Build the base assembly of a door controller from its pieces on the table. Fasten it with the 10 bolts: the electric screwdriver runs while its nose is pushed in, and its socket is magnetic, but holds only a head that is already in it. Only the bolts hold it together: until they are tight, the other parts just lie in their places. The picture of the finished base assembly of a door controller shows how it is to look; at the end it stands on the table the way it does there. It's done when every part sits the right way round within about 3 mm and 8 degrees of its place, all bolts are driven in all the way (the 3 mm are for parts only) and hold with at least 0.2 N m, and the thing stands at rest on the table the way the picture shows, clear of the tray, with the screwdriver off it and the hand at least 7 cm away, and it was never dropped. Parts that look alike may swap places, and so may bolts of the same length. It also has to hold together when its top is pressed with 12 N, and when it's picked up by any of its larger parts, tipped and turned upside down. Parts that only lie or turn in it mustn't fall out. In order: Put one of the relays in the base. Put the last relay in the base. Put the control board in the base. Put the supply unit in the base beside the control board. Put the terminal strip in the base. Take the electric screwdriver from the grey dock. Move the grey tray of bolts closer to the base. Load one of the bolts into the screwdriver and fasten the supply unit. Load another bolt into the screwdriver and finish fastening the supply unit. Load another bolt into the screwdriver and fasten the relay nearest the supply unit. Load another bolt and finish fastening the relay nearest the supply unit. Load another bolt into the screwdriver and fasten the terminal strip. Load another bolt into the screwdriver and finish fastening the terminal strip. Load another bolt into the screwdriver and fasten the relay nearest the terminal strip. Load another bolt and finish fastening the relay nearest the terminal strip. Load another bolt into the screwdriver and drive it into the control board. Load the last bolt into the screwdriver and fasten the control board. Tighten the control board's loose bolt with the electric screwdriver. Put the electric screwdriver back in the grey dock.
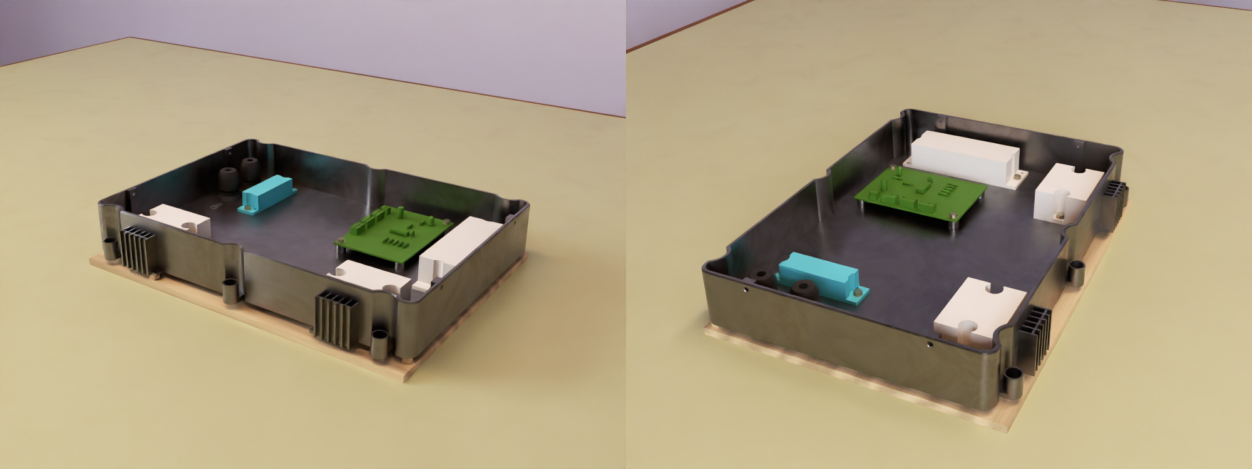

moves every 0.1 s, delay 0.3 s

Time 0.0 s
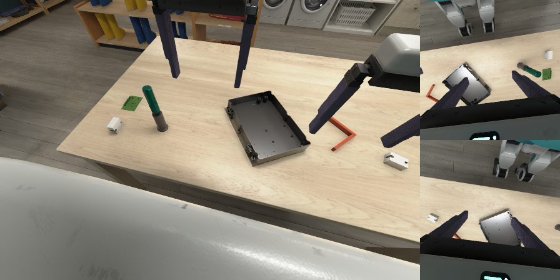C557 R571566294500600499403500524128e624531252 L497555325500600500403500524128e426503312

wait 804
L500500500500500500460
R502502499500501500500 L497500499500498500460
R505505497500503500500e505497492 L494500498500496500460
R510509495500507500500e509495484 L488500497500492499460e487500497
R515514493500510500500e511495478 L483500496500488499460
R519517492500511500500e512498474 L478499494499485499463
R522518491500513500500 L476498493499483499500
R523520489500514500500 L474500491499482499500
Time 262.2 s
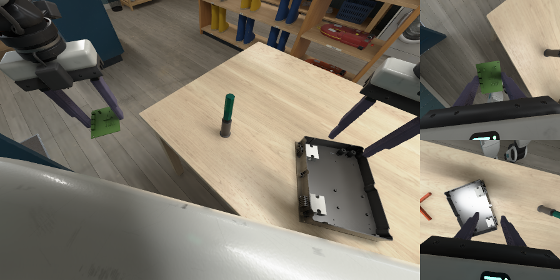C557 R580578297500600499424501565064e627517244 L433578315500600500593500536066e369528271

B500500582
B500500582
B500500581
R501500499 L501500501 B500500579
R502500498 L502500502 B500500576
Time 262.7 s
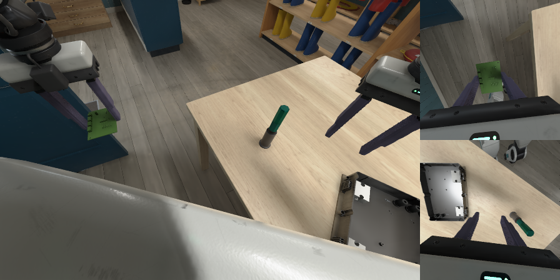C557 R580578298500600499423501564064e627517245 L432579314501600501593499536066e368529270

R503500497500501500500 L504500502 B500500573
R504500496 L505500503500501500500 B500500570
R504500496501502500500 L505499503500502500500 B500500566
R505499495 L505499503500502500500 B500500562
R506499495500502500500 L506500504500502500500 B500500557
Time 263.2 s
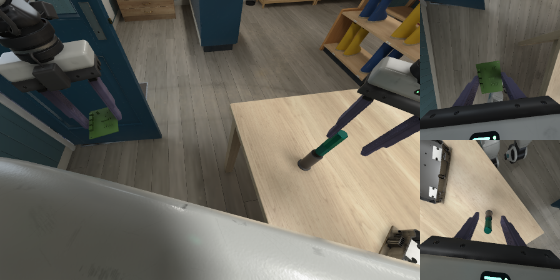C557 R580578297500600499424501565064e628518243 L433579315501600501593499536066e369528272

R506500494500502500500 L507500505500502500500 B500500551
R506501493500502500500 L508500505500502500500 B500500546
R507500492500503500500 L509500505500502500500 B500500540
R507500492500503500500e503499488 L509500505500503500500 B500500534
R507500492500502500500 L510500505500503500500e506495510 B500500527
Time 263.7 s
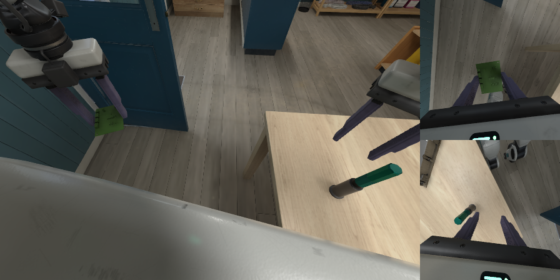C557 R583578294500600500426500567064e630519237 L436578317501600500595499532066e372528278

R508500491500503500500e504502488 L511499505500503500500 B500500521
R508501490500503501500 L511500505500503500500e507495510 B500500514
R508501490499503501500 L511500506500503500500 B500500508
R508499491500503500500 L511499506501503500500 B498500502
R507500492 L509501504 B490500500
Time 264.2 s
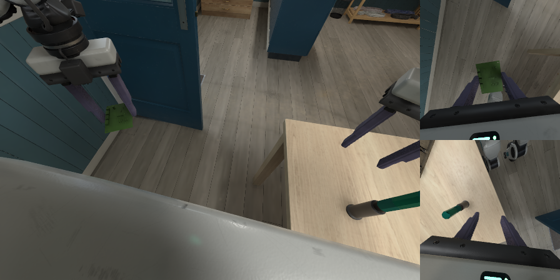C557 R587579289500600500430500571064e632520229 L442579320501600500596499527066e377527285

R504499494500502500500 L507500502500501500500 B479500499
R501499494 L504499500 B467500500
B457500500
R500499499 B449500500
B443500500
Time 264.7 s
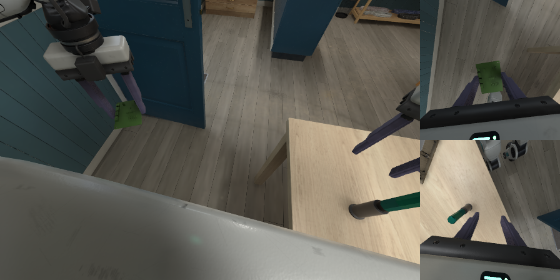C557 R590579285499600499433500574064e632521221 L447579323501600500597499523066e379526287

B439500500
B436500500
B435500499
R500500499 B437500499
L500500500500501500500 B440500500
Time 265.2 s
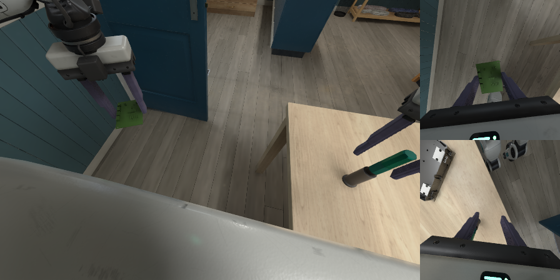C557 R591579285499600499433500574064e632521220 L447579323501600500597499523066e379526286

B445500500
R500500501 B452500500
B460500500
B469500500
B480500500
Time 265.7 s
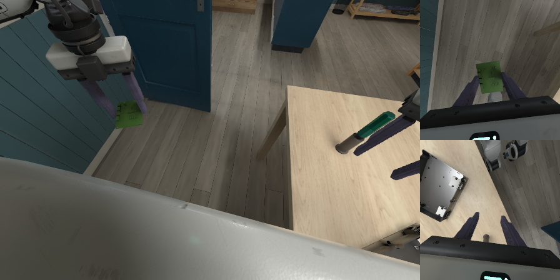C557 R591579285500600500433500574064e633521222 L447579323501600501597499523066e379526288

B491500499
R501501501 L501501502 B499500497
R503501499500501500500 L503501503 B501500491
R505501494500502500500 L507500503500501500500 B501500483
R507500490500503500500 L511499504500503500500 B500500475
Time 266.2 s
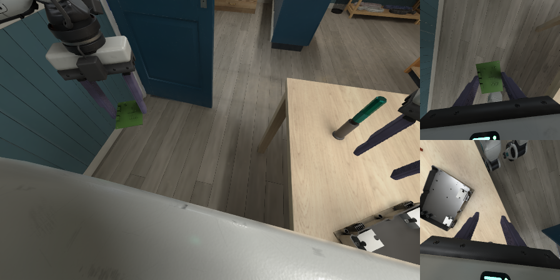C557 R591579285500600500433500574064e633521224 L447579323501600501597499523066e380526290

R508500489500503500500 L513499505500504500500 B499500467
R508500489500503500500 L513500506500503500500 B499500460
R508500488500503500500 L513500505501503500500 B499500453
R507500489500503500500 L512500504501503500500e509495508 B500500447
R506500490499503500500 L511500504500503500500 B500500442
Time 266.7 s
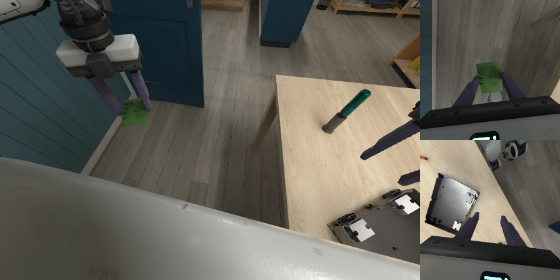C557 R594579281500600500436500577064e634523215 L452579325501600500598499518066e386526296

R506500490499503500500 L510499504500503500500 B500500437
R505500491500503500500 L510500503500503500500 B500500432
R505500491 L510500503501502500500 B500500427
R505500492500502500500 L509500503501502500500 B500500424
R504500494 L507500502 B500500421
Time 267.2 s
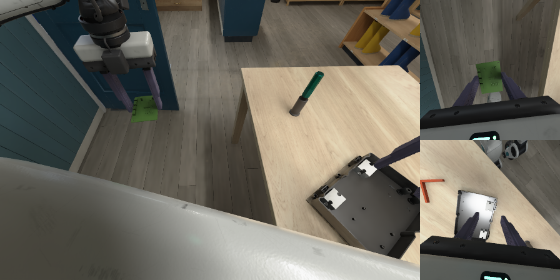C557 R597579275499600500441500581064e634525206 L458579327501600500599499513066e391523302

R503500495500501499500 L505500502500501499500 B500500420
R502500496500501499500 L504500502500501500500 B500500419
R501499497499501500500 L503499501500501500500 B500500418
B500500418
R500500500500500500500 B500500419
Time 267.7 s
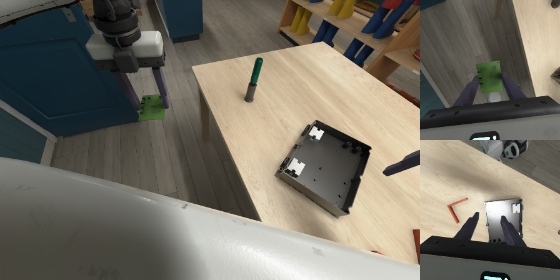C557 R599579271500600500443500582064e634527202 L462579328501600500599499510066e395523305

L499500499 B500500421
R499500502 L498500499 B500500424
R498500504500499500500 L496500499501499500500 B500500428
R497500505 L494500498 B500500432
R497500505500498500500 L493500498500498500500 B500500436
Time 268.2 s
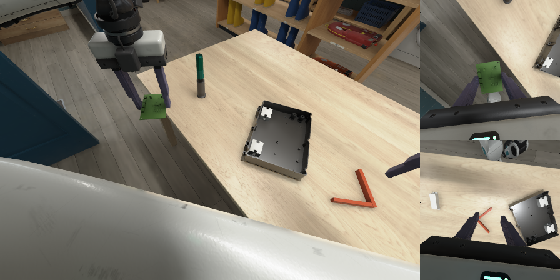C557 R600579271500600500444500583064e634527202 L462579328501600500600499509066e394523305

R496500506 L493500498 B500500441
R495500508500498500500 L492500497500498500500 B500500447
R495500509500497500500 L490500497500497500500 B500500453
R494500509500497500500 L489500496500497500500 B500500460
R493500510500497500500 L489500496500497500500 B500500467
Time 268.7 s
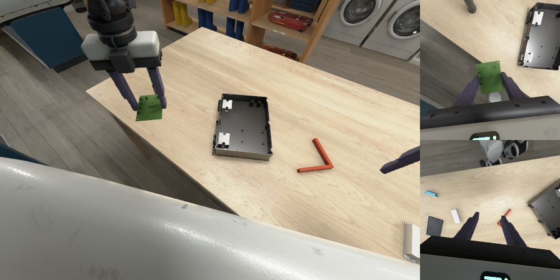C557 R598579274499600500442500581064e634525208 L459579327501600501599499512066e390524301

R493500511500497500500 L488500496500497500500 B500500474
R493500511500497500500 L487500495499497500500 B500500482
R492500511500497499500 L487500495499497500500 B500500490
R492500512500497500500 L487500495500497500500
R492500511500497500500 L488500495500497500500
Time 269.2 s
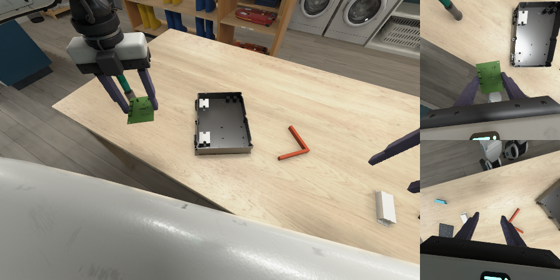C557 R594579280499600500437500578064e634523217 L453579325500600501598499518066e384525295

R494500507500497500500 L492500496
R497500504 L496500497500499500500
L498500498500499500500
hold
hold
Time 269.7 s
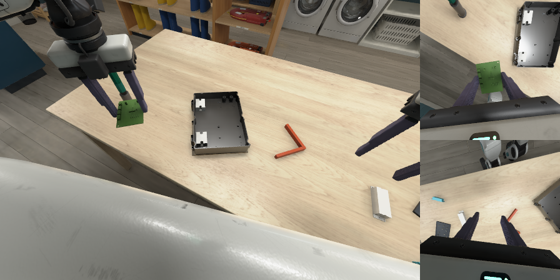C557 R591579285500600500433500574064e633522224 L447579323501600500597499522066e380526290

hold
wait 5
L501501500500501500500
L504502501500503500500
L508505503500506500500
L514509506500509500500
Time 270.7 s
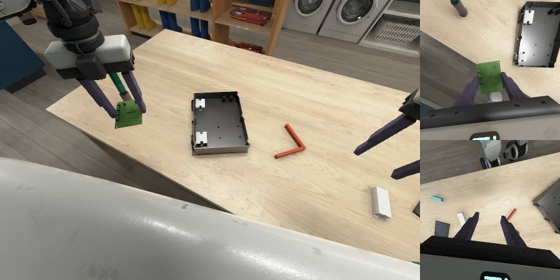C557 R591579285500600500433500574064e633522224 L447579323501600500597499523066e380526290

L519512508500512500500
L523514509500516500500
L525515509501517499500
L526515509501517499500
L526514509501517500500
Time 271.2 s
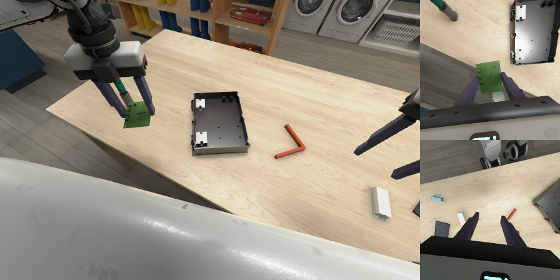C557 R591579285500600500433500574064e633522224 L454583325500600500600500506066e386527297

L526515510500517500500
L527516510500518499500
L527516508500518499500
L526515508501517500500
L525515509501517500500
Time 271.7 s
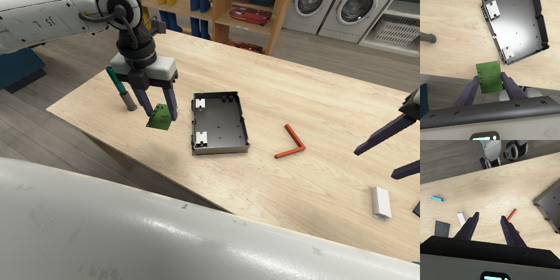C557 R591579285500600500433500574064e633522224 L468592330501600500596499473066e398529307

L525515509501517499500e523503511
L526516508500517499500
L526516508500517500500
L526515509501517500500
L525514509501517499500
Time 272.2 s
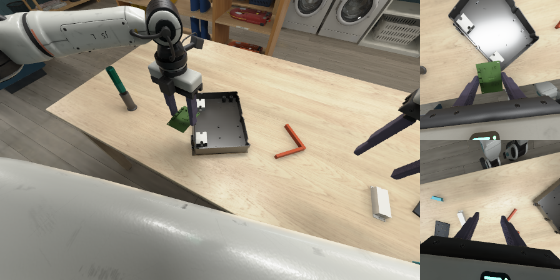C557 R591579285500600500433500574064e633522224 L483601334501600500582499443066e411533314

L525515509500518499500
L526515510501518499500
L527516510501517500500
L528515509501517500500
L528514509501517499500
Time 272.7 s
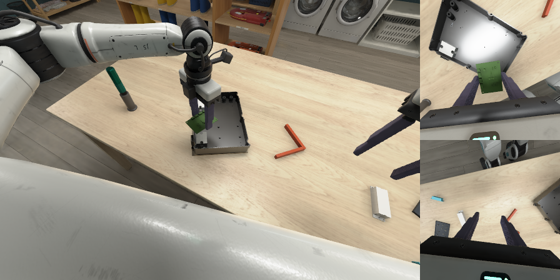C557 R591579285500600500433500574064e633522224 L497609339501600499558499419066e426537318

L527515509501517499500
L526515509500517500500
L525514509500516500500
L522513508501515500500
L517511506501512499500
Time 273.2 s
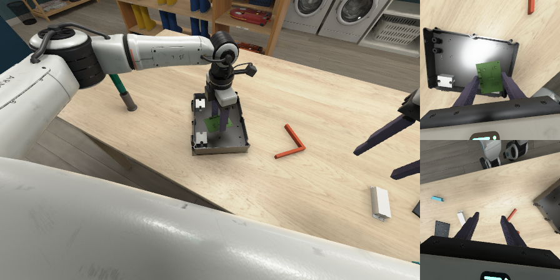C557 R591579285500600500433500574064e633522224 L512618344501600499528499404066e443541319

L512506504501508499500
L506503502501504500500
L503501501
hold
L500500500
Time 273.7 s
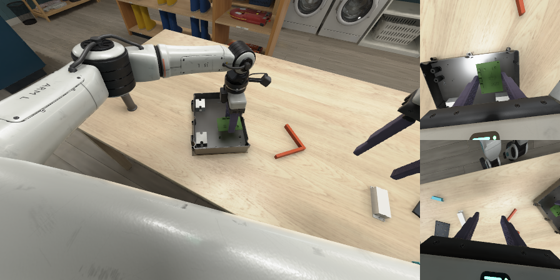C557 R591579285500600500433500574064e633522224 L521623347501600500506500400066e453544317

hold
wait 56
L500502500
L500504500
L500506500499500500500
L500509500
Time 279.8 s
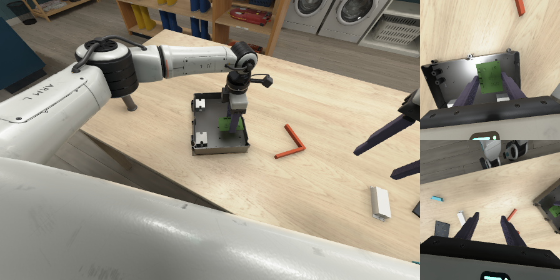C557 R591579285500600500433500574064e633522224 L521624347501600500506500400066e453544317

L500514500
L500517500
L500517500
L500516500
L500513501
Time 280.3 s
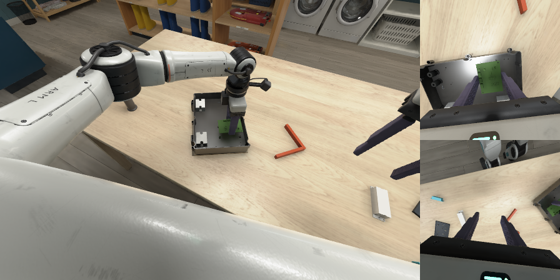C557 R591579285500600500433500574064e633522224 L521629347501600499506499400066e455547316

L499509500
L500504500
L500502500
hold
hold
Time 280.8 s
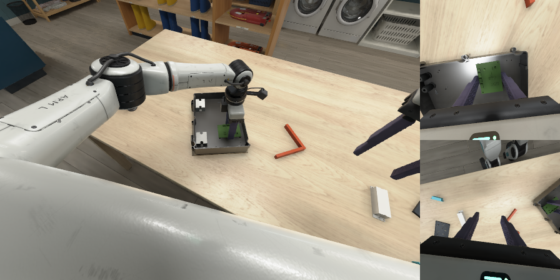C557 R591579285500600500433500574064e633522224 L521636347500600499506499400066e456550315

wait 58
L501500501
L501500502
hold
hold
hold
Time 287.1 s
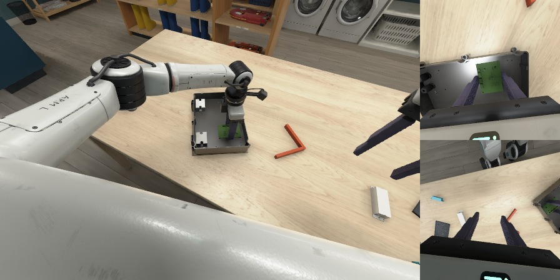C557 R591579285500600500433500574064e633522224 L521636348501600499506499400066e456551315

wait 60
L500500500500500500514
L500500500500500500509
hold
hold
hold
hold
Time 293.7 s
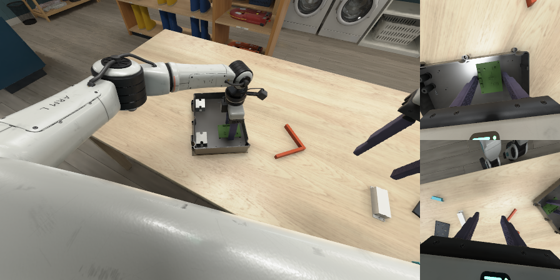C557 R591579285500600500433500574064e633522224 L521636348501600499506499400074e456551315

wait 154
R500500500500500500540
R503502499500502500540 L501497500
R507506499500504500540 L501492500
R513511498500508500540 L500482500
R518515497500511500539 L497474500500501500500
R522520496500514500500 L490469497500504500500
R525523495500516500500 L482467494500506500500
